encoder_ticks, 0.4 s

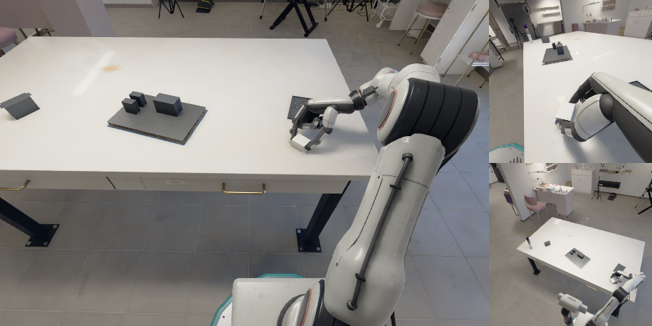R joints 25 39 79 13 108 -104, 594 -40 22, -48 45 -75, 69 73 0, 25, tips 22 34 176, 22 97 178, 9 64 89, -14 60 80, -31 59 72. Torso joints 290. Base. Head 0 50. Camera 19 156 592, 64 0 -77, 0 -100 0
2327,2494,2950,2198,3274,859,25,22,34,176,22,97,178,9,64,89,-14,60,80,-31,59,72,290,0,0,2048,2048,2618

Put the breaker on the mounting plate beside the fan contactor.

2327,2487,2947,2193,3284,862,10,23,50,172,24,81,174,9,64,89,-14,61,79,-31,59,72,290,0,0,2048,2049,2618
